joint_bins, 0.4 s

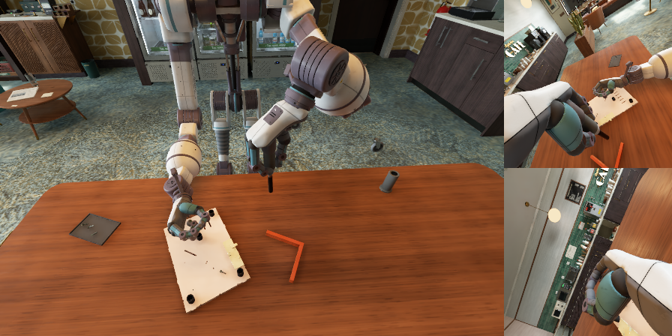R joints 15 2 -2 85 112 -22 -8, 743 -90 915, 50 84 20, 87 -49 -7, 0, tips 24 51 133, 28 65 134, 9 56 79. L joints 59 29 -34 100 65 -93 -21, 690 97 1101, 0 10 -99, -40 91 9, 16, tips 19 -33 152, 35 -74 154, 8 -65 154. Torso joints 555. Base. Camera 1112 38 1487, -73 3 -68, 5 100 -2

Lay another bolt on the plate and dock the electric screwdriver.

128 128 128 128 128 128 128 1 128 128 128 128 128 128 128 128 128 148 99 114 99 125 130 118 3 128 128 128 128 128 128 128 128 128 128 128 128 128
